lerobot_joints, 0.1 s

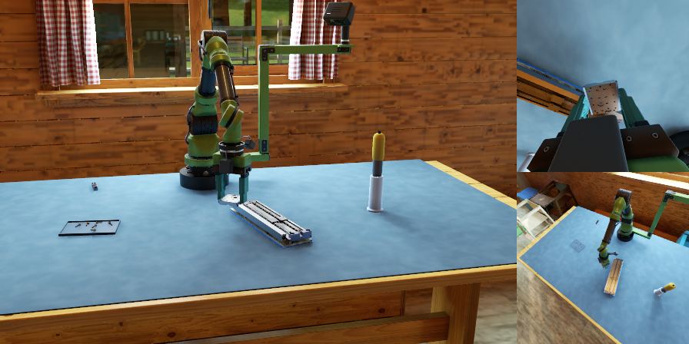R joints -9 26 -6 105 -12 58 21, 409 32 83, 0 0 -100, -56 -83 0, 56. Camera 1844 -194 570, -94 20 -28, 20 98 0
{"j1.pos": -9.0, "j2.pos": 25.9, "j3.pos": -5.6, "j4.pos": 105.2, "j5.pos": -12.2, "j6.pos": 57.7, "j7.pos": 20.6, "grip.pos": 60}

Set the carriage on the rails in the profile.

{"j1.pos": -13.4, "j2.pos": 28.2, "j3.pos": -7.0, "j4.pos": 102.3, "j5.pos": -10.8, "j6.pos": 58.0, "j7.pos": 31.9, "grip.pos": 49}
